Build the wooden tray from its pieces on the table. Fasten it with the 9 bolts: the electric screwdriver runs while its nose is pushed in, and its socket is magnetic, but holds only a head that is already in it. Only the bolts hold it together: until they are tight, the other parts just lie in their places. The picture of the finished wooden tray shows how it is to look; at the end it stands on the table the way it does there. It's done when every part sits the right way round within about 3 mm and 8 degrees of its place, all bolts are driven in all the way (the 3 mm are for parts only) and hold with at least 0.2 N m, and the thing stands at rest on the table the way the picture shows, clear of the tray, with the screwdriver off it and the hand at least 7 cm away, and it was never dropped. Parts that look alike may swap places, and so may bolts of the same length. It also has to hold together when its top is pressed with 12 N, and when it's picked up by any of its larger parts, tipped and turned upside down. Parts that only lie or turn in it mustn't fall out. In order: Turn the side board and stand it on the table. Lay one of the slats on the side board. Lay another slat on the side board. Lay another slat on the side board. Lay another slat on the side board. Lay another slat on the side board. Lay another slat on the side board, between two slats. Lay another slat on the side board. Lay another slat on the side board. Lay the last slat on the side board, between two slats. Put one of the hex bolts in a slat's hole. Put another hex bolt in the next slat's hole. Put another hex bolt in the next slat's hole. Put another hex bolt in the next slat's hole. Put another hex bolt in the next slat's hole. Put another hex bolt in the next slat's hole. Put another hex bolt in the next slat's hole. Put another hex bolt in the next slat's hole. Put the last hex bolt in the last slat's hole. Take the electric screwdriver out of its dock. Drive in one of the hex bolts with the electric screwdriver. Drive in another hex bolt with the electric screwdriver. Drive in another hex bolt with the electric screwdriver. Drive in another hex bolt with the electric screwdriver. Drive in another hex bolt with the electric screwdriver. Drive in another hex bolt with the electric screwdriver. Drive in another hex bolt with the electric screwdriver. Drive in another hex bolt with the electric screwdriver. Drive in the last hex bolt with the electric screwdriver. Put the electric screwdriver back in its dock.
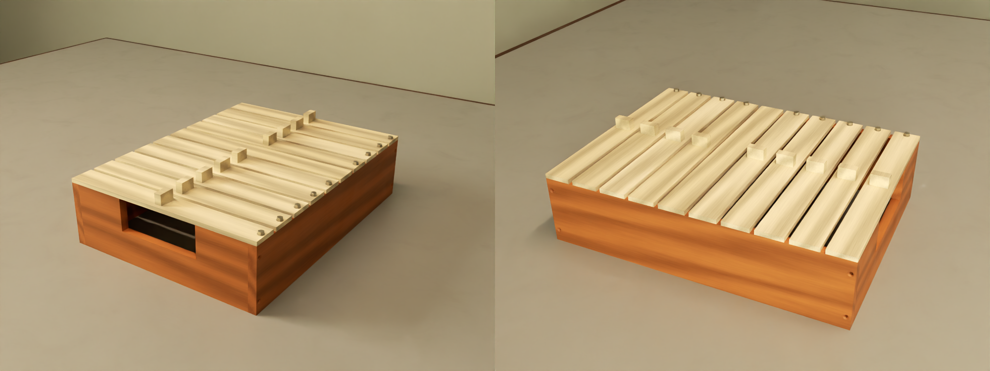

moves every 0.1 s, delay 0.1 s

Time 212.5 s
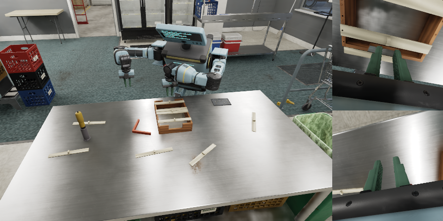C537 R425692578499600500599501514022e401650650 L507700556500600500401500486022e574651519

B508487500
B510483500
B512479500
B514475500
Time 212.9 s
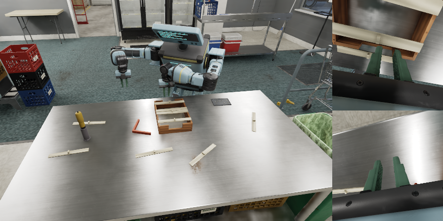C537 R417693577499600500599501514022e393650649 L498700555500600500401500486022e565651518

B516472500
B518469500
B520467500
B520465500
